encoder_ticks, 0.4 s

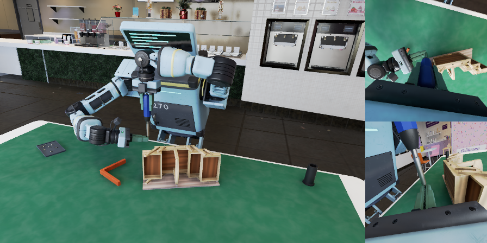R joints 87 39 -71 103 142 -62 98, 388 -9 894, -50 85 -16, 86 50 0, 2. L joints 147 14 -86 106 117 -93 92, 382 -1 1045, 0 0 -100, 2 100 0, 28. Torso joints 347. Base. Camera 1278 437 1386, -89 -27 -38, -31 95 3
3041,2487,1239,3216,3664,1347,3160,2,3719,2211,1075,3251,3377,987,3093,28,347,0,0,2048

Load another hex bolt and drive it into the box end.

3040,2487,1241,3217,3666,1347,3159,0,3665,2204,1129,3246,3343,935,2680,0,346,0,0,2048
